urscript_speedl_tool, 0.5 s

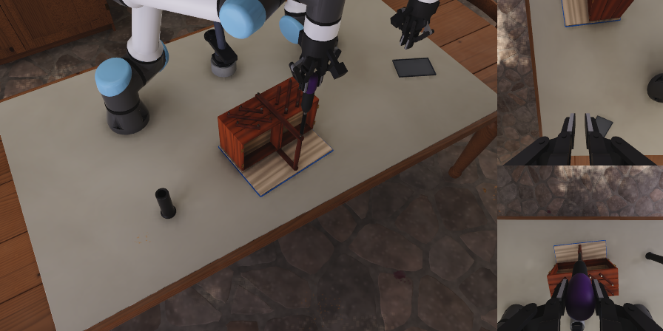R 157 712 723, 0 100 0, -87 0 -50, 34. L 480 796 980, 0 100 1, -49 0 87, 14. Camera 1119, 0 83 55, 100 0 0

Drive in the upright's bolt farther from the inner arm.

speedl(in_tool([0.002, 0.001, 0.012, 0.00, 0.00, 0.00]), a=5) # right
rq_move(182) # right
speedl(in_tool([0.000, 0.000, 0.000, 0.00, 0.00, 0.00]), a=5) # left
rq_move(213) # left
